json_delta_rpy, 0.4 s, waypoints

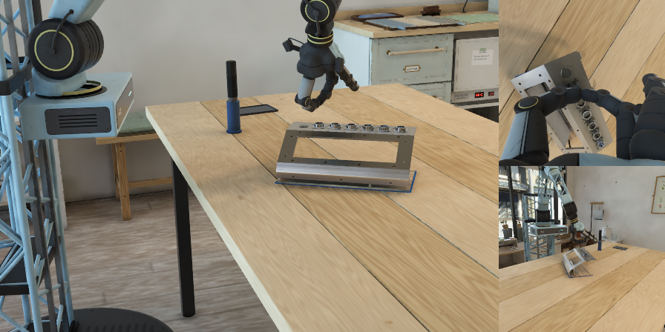R 642 88 164, 2 37 -93, 69 67 28, 0, tips 0 -13 157, 30 110 168, 0 8 160, -30 116 165. Camera 408 -1680 579, 3 95 -31, 100 -4 -3

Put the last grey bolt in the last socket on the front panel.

{"arm": {"position": {"x": 6.9, "y": -34.6, "z": -25.4}, "rotation": {"roll": -0.2, "pitch": 0.1, "yaw": 0.1}, "thumb": {"thumb_x": 0.0, "thumb_y": 0.6, "thumb_z": -0.3}, "index": {"index_x": 0.0, "index_y": 0.4, "index_z": 0.0}, "middle": {"middle_x": 0.0, "middle_y": -2.2, "middle_z": -1.0}, "ring": {"ring_x": 0.0, "ring_y": 1.6, "ring_z": -1.5}}}
